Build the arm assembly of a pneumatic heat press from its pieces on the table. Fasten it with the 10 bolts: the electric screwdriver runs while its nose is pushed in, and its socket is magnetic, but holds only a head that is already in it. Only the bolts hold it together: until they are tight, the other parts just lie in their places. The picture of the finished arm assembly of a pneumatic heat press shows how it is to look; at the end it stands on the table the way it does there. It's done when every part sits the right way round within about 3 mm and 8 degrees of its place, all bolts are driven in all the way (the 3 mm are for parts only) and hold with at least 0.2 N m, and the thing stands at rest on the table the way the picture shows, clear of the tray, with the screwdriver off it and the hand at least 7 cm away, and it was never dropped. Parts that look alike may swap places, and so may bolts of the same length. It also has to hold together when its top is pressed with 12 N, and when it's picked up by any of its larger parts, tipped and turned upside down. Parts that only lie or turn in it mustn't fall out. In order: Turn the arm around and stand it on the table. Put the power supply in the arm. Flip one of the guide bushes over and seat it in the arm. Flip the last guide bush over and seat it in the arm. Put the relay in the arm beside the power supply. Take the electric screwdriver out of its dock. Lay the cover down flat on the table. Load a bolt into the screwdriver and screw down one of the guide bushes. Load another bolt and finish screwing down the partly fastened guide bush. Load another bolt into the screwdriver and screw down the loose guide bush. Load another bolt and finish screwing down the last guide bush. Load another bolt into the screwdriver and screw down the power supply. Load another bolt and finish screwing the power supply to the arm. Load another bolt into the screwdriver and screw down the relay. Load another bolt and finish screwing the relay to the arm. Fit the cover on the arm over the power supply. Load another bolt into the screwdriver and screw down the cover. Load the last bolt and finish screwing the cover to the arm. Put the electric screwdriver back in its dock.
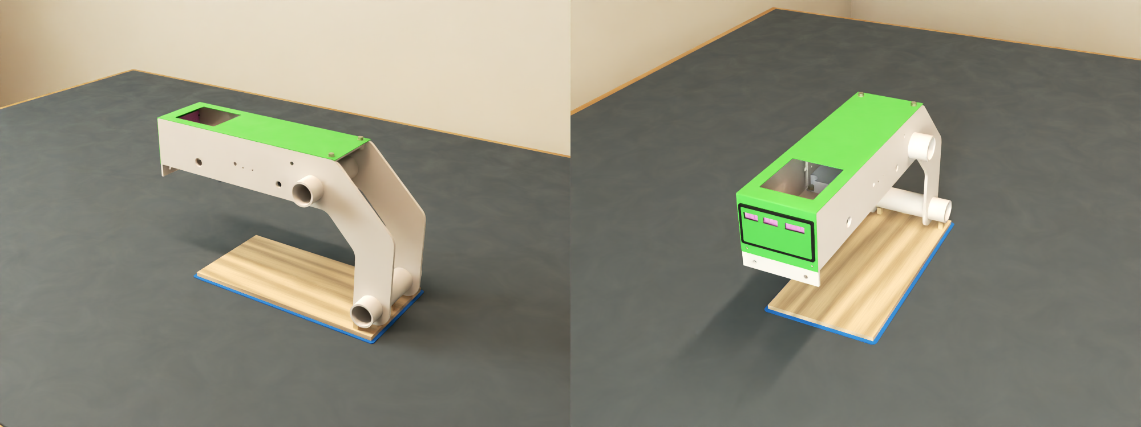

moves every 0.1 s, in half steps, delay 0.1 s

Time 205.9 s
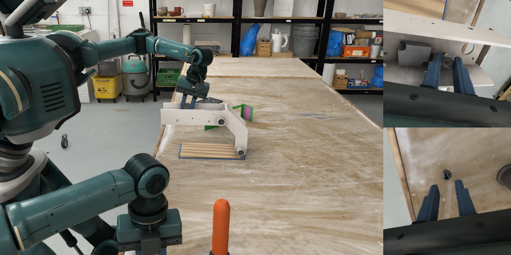C523 R483626366501600500599499517026e418574327 L494604529473596510404473502019e452546571

L500504502
hold
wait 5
L500502500
hold
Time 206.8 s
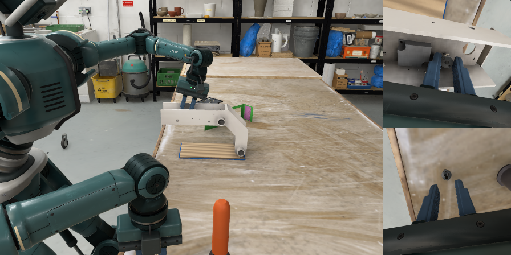C523 R483626366501600500599499517026e418574327 L494605529473596510404473503019e452546571

L500504500
L502504498
L504504498
L504504500
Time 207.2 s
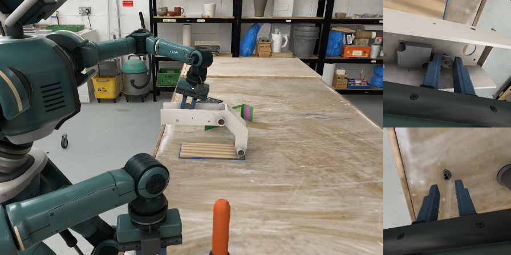C523 R483626366501600500599499517026e418574327 L494606529473596510404473503019e452547570

L504504500
L504504500500500496500
L502504500498500490500
L502504500494500484500
